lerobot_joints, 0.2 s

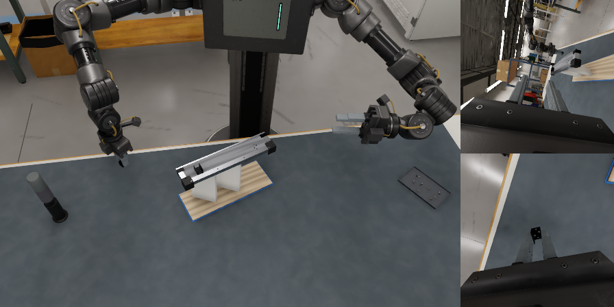R joints 101 47 -123 91 -62 8 -10, 540 -399 89, 1 5 -100, 59 81 4, 18. L joints 41 52 -19 94 -62 48 140, 521 258 323, 6 -100 0, 0 0 -100, 38. Torso joints 708. Base. Camera 1267 30 1099, -62 -6 -78, -10 99 1
{"right_j1.pos": 100.7, "right_j2.pos": 46.6, "right_j3.pos": -123.1, "right_j4.pos": 90.8, "right_j5.pos": -62.5, "right_j6.pos": 8.4, "right_j7.pos": -9.9, "right_grip.pos": 16, "left_j1.pos": 40.7, "left_j2.pos": 51.9, "left_j3.pos": -19.4, "left_j4.pos": 94.1, "left_j5.pos": -62.4, "left_j6.pos": 47.9, "left_j7.pos": 139.6, "left_grip.pos": 35, "t1.pos": 708.3, "forward.pos": 0.0, "left.pos": 0.0, "turn_left.pos": 0.0}

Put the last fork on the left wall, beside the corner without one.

{"right_j1.pos": 102.7, "right_j2.pos": 44.1, "right_j3.pos": -120.5, "right_j4.pos": 95.4, "right_j5.pos": -63.9, "right_j6.pos": 9.7, "right_j7.pos": -10.1, "right_grip.pos": 14, "left_j1.pos": 40.7, "left_j2.pos": 51.9, "left_j3.pos": -19.3, "left_j4.pos": 94.1, "left_j5.pos": -62.4, "left_j6.pos": 47.9, "left_j7.pos": 139.6, "left_grip.pos": 35, "t1.pos": 708.4, "forward.pos": 0.0, "left.pos": 0.0, "turn_left.pos": 0.0}
